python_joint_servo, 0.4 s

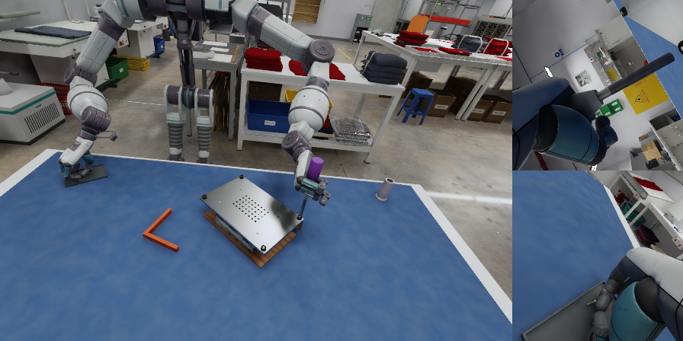R joints 17 40 -38 108 -3 -79 69, 567 -290 762, 2 -11 -99, 89 -45 7, 0, tips 24 47 133, 27 69 135, 8 54 93. L joints 57 66 -79 82 -55 -42 54, 792 646 1003, 65 76 -2, -76 65 -8, 0, tips 48 -74 129, 29 -47 85, 8 -47 83. Torso joints 567. Base. Camera 1327 406 1461, -80 2 -60, -5 99 10
right.servo_j([0.295, 0.691, -0.655, 1.884, -0.047, -1.377, 1.206])
right.gripper.move(0.000)
right.move_thumb(0.024, 0.047, 0.133)
right.move_index(0.027, 0.069, 0.135)
right.move_middle(0.008, 0.054, 0.093)
left.servo_j([0.989, 1.153, -1.385, 1.424, -0.953, -0.725, 0.935])
left.gripper.move(0.000)
left.move_thumb(0.048, -0.074, 0.129)
left.move_index(0.029, -0.047, 0.085)
left.move_middle(0.008, -0.047, 0.083)
torso.move(0.567)
base.move(0.000, 0.000, 0.000)

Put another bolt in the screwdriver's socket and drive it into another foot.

right.servo_j([0.293, 0.692, -0.655, 1.885, -0.047, -1.377, 1.207])
right.move_thumb(0.025, 0.051, 0.132)
right.move_index(0.028, 0.065, 0.134)
right.move_middle(0.008, 0.054, 0.091)
left.servo_j([0.991, 1.157, -1.384, 1.429, -0.943, -0.720, 0.932])
left.move_thumb(0.046, -0.078, 0.128)
left.move_index(0.030, -0.057, 0.071)
left.move_middle(0.008, -0.057, 0.072)
